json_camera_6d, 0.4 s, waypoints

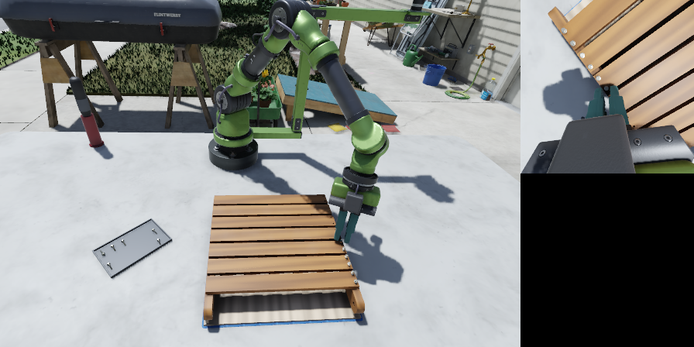R 185 137 637, -14 92 35, -93 -25 27, 11. Camera 551, 5 -80 -60
{"arm": {"position": [0.185, 0.137, 0.637], "rotation": [-0.335, 0.292, -0.896, -0.931, -0.248, 0.267], "gripper": 0.011}}

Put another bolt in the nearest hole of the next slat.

{"arm": {"position": [0.184, 0.130, 0.631], "rotation": [-0.340, 0.295, -0.893, -0.930, -0.250, 0.271], "gripper": 0.011}}
